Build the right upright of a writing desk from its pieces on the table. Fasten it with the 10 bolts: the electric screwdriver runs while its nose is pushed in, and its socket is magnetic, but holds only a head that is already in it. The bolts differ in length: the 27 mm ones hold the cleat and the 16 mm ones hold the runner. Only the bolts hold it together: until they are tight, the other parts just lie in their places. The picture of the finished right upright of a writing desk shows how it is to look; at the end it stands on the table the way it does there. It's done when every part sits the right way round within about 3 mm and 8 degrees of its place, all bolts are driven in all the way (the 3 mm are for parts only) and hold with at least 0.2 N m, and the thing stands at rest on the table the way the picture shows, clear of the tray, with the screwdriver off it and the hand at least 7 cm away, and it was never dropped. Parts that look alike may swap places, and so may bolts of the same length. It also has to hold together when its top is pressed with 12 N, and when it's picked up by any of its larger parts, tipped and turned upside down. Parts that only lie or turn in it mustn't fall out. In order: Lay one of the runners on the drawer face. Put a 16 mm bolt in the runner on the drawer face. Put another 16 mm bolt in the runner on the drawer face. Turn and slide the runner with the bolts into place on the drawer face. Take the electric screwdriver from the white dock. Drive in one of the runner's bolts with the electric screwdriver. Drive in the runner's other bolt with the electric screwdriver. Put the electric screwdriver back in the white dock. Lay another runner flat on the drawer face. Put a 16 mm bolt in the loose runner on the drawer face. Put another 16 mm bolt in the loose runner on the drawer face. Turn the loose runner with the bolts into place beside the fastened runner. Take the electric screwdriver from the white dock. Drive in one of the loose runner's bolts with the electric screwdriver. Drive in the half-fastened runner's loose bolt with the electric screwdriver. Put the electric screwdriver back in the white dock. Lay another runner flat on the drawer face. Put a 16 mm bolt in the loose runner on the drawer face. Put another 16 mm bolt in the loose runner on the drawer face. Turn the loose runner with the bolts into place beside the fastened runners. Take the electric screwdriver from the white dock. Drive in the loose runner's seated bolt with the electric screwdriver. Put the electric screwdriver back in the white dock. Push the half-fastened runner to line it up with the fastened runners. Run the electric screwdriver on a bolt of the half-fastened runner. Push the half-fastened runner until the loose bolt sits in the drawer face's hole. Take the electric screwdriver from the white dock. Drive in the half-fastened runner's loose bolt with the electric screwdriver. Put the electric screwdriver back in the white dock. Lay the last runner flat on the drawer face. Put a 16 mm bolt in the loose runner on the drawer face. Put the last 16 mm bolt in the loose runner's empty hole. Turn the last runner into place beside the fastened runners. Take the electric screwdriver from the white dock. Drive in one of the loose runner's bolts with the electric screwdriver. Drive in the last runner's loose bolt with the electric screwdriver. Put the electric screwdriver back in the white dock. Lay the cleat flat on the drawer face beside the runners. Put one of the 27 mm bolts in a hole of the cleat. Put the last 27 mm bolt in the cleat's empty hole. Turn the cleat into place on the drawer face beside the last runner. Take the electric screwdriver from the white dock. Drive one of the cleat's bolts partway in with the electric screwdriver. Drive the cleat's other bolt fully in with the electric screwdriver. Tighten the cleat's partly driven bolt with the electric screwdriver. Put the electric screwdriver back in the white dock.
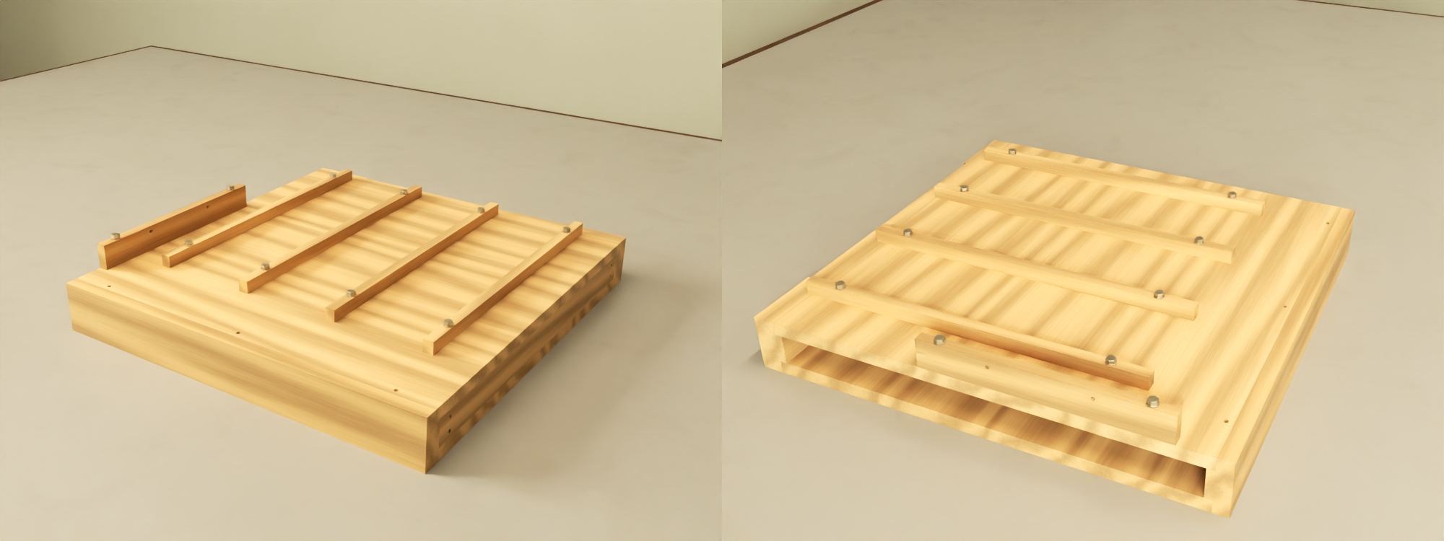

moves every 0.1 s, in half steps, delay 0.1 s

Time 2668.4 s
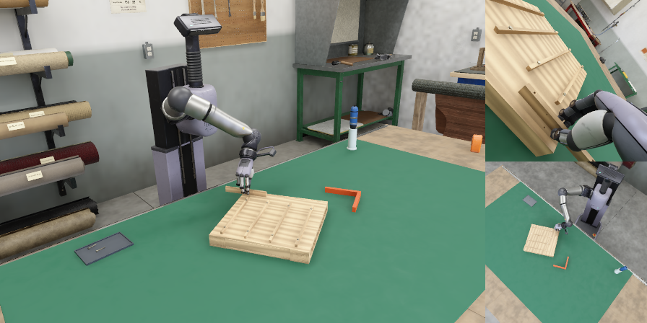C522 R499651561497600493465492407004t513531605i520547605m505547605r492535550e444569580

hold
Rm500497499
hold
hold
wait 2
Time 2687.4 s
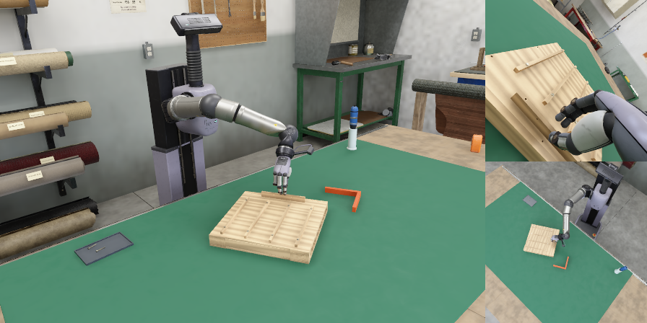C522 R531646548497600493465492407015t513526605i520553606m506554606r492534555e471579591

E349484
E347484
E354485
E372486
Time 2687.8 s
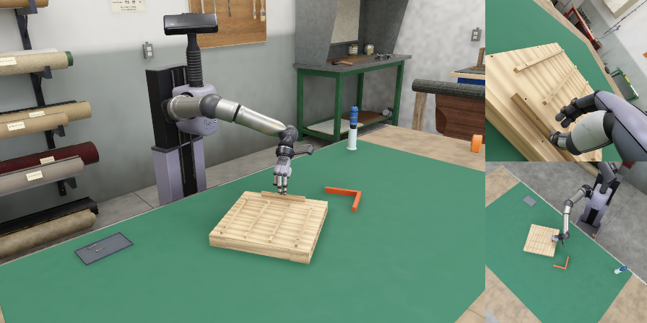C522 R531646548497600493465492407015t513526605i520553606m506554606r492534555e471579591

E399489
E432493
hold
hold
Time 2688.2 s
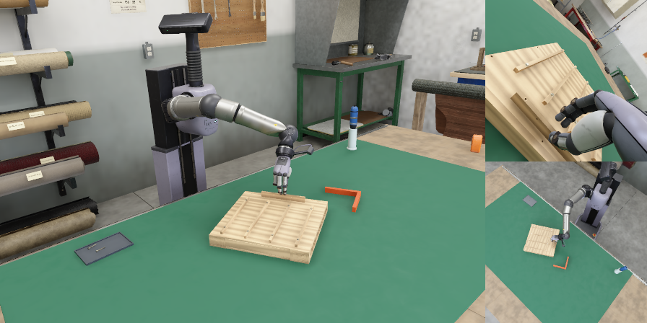C522 R531646548497600493465492407015t513526605i520553606m506554606r492534555e471579591

hold
hold
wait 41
R499494503
R499476503e495496498
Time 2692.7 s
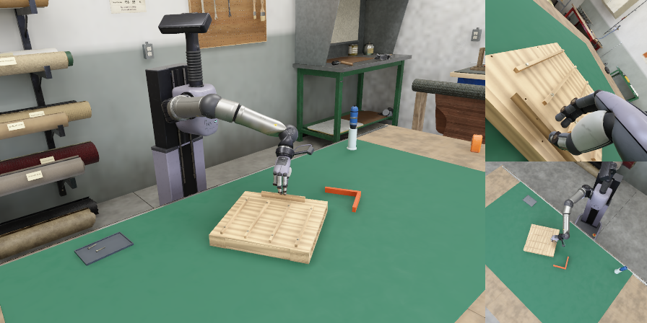C522 R531646548497600493465492407015t513526605i520553606m506554606r492534555e471579591

R501462502
R502464504
hold
hold
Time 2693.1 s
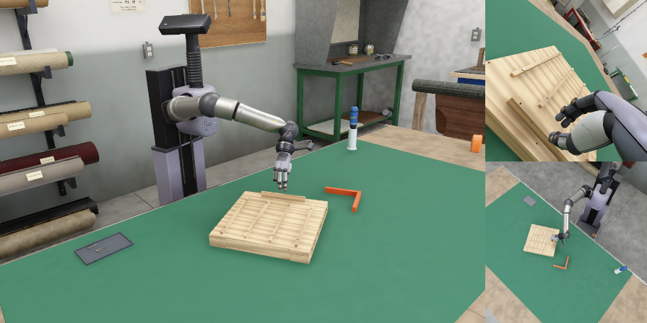C522 R532642548497600493465492407015t513526605i520553606m506554606r492534555e470578591

hold
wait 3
Rt500498500i500503500m499499499
Rt500490501i499512502m499492493
Rt500477501i497524501m499484478
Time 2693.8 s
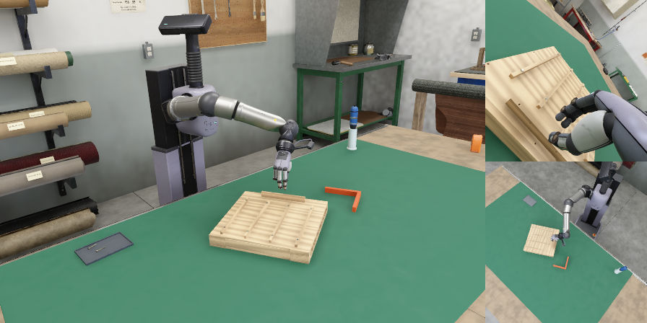C522 R532641548497600493465492407016t512525605i520555606m505553605r492534555e470577591

Rt500469499i494530498m500486467
Rt500473497i494524496m501493468
Rm501498479
hold
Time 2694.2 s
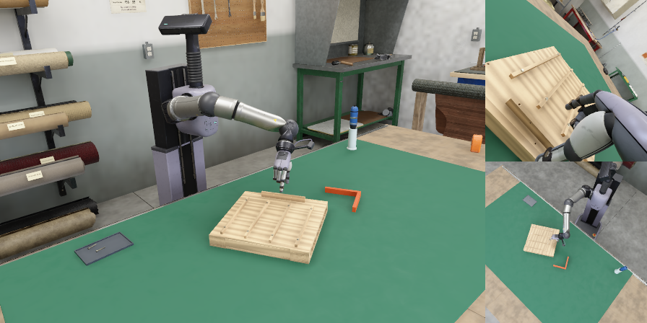C522 R532641548497600493465492407055t512494604i514586604m505537569r492534555e470577591

Rm500499496
Rm500500498
Rt500506501i499493501
Rt500512498i499484493
Rt501516491i500482488
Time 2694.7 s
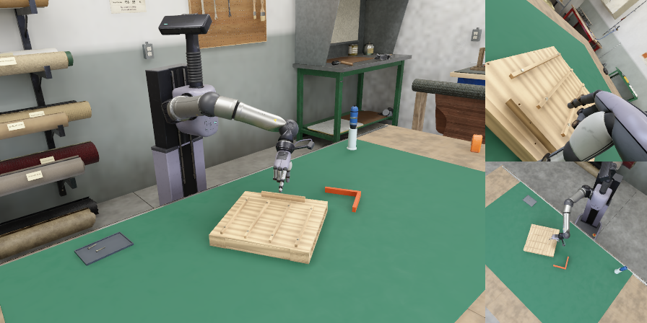C522 R532641548497600493465492407058t512491603i513587604m505536563r492534555e470577591

Rt500514487i500488487
Rt500510489i501491493
Rt500510494i501490498
Rt501511498i501488500
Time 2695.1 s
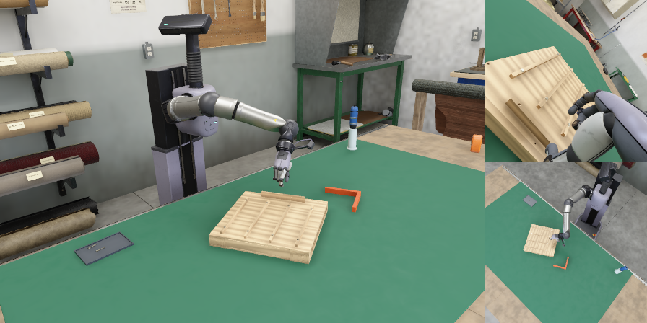C522 R532641548497600493465492407030t513509593i513568592m505537562r492534555e470577591

Rt501512499i501488500
Ri501495500
Rt501506500i501495500
Rt501504500
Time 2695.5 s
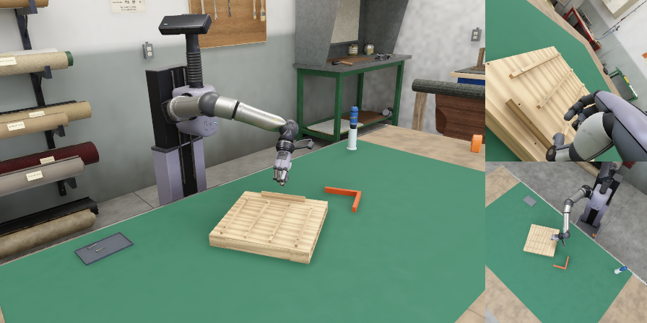C522 R532641548497600493465492407011t514521590i515554592m505536562r492534555e470577591

Rt500501500i500498499
Rt500502498i501492497m500500499r500500499
Rt501510494i503485492m500500497r500500497
Rt502518490i504481488
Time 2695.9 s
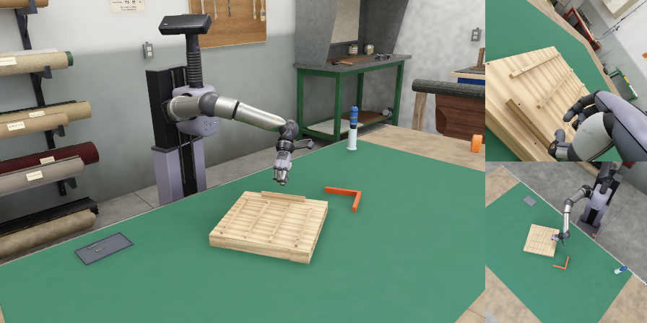C522 R532641548497600493465492407006t514525590i515551591m505536562r492534555e470577591

Rt502515493i502488493m500500497
Rt500497503i498510505m500500502r500500502
Rt499496504m500500502
Ri498509504m500500503
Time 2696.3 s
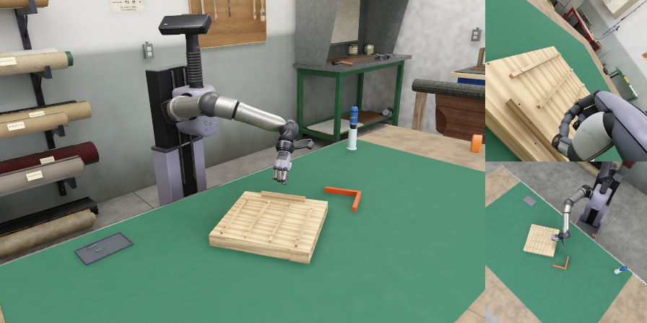C522 R532641548497600493465492407000t515533587i517542587m505536559r492534553e470577591

Rt500497502
hold
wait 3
R496498502
R473498498500494500500
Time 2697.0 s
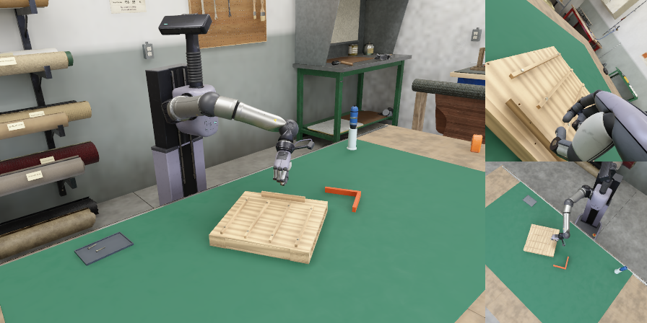C522 R532641548497600493465492407003t515528590i515551591m505536562r492534555e470577591

R446498495500486500500
R414500491500478500500
R389500491503472501500e374460445
R373500489503468501500
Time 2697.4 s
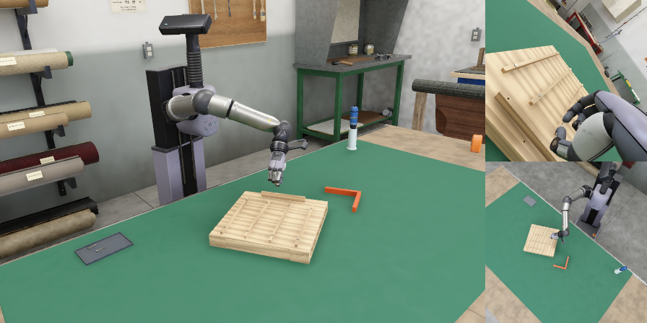C522 R525641547497600492470492405003t515528590i515551591m505536562r492534555e462573587

R367498489503466501500
R363498491503466501500
R364500493504466500500
R362502492504466500500e319530488
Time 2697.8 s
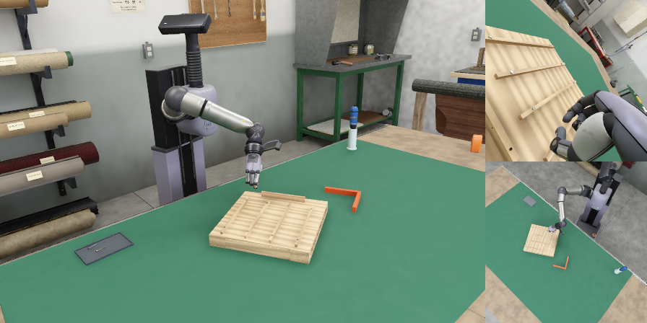C522 R505641544498600493487493401003t515528590i515551591m505536562r492534555e439568579

R363504491504466500500
R368504491503466501500
R377502492503468501500
R387502494503468501500e339682547
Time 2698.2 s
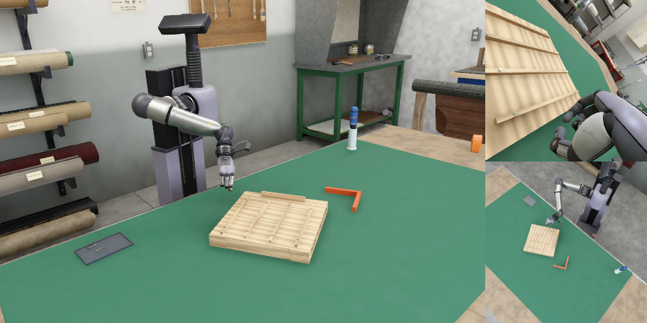C522 R483641542499600494506495400003t515528590i515551591m505536562r492534555e409575578

R394502495503470501500e370708566
R389504491503470501500
R376504485501470502500
R364504482502470504500
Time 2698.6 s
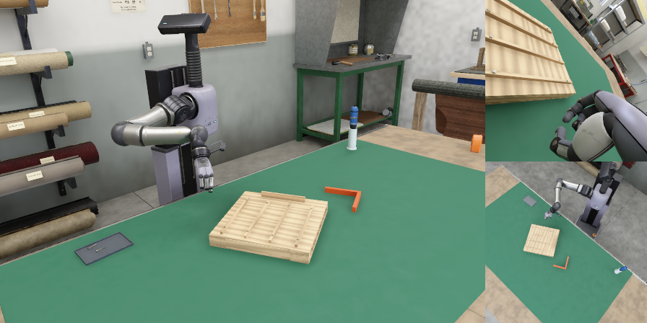C522 R466641541501600496524496403003t515528590i515551591m505536562r492534555e387604587

R358504484502468504500
R357504487502468504500
R360500488501466502500
R360500488501466502500e472538573
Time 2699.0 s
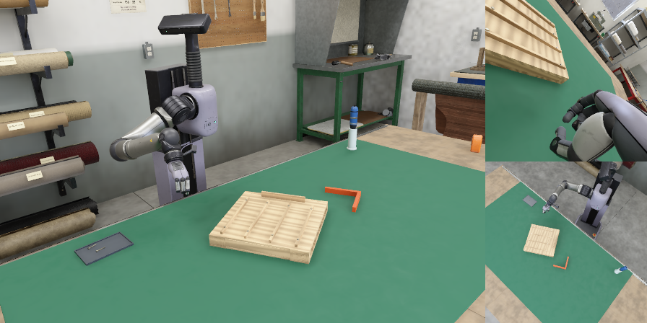C522 R444642538501600497540497408003t515528590i515551591m505536562r492534555e377622603

R365498488501466502500
R365500488501466502500
R366500487501464502500e487504531
R366498486501464502500
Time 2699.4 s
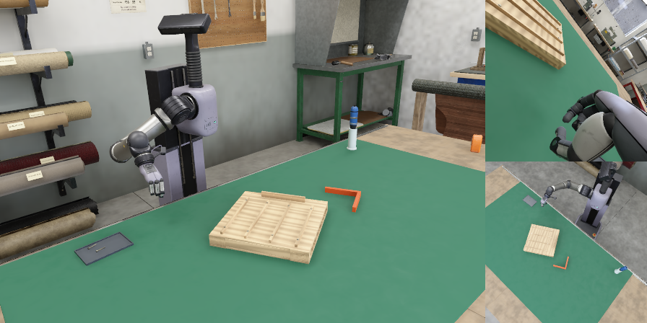C522 R422642536501600498556498417003t515528590i515551591m505536562r492534555e373627614

R366498487503464501500
R370498490503466501500e494486496
R381498492501470502500
R404498493501474502500
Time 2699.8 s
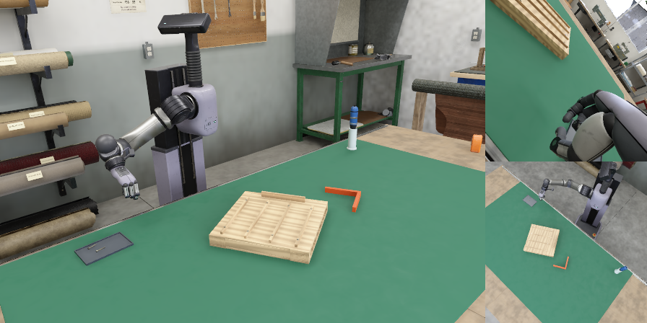C522 R401642534501600500571499429003t515528590i515551591m505536562r492534555e371626616

R439498495
R471500497
hold
hold
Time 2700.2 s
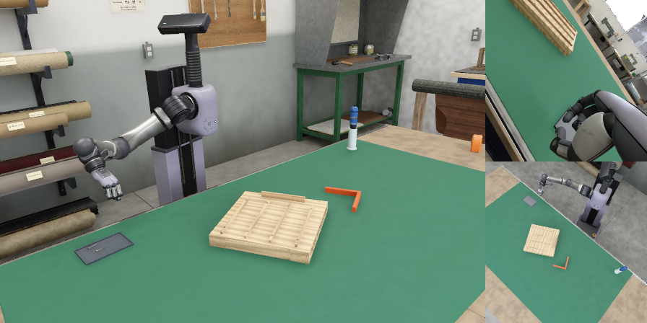C522 R389642533501600500578499438003t515528590i515551591m505536562r492534555e371624614

hold
hold
hold
B497492505
B493478515
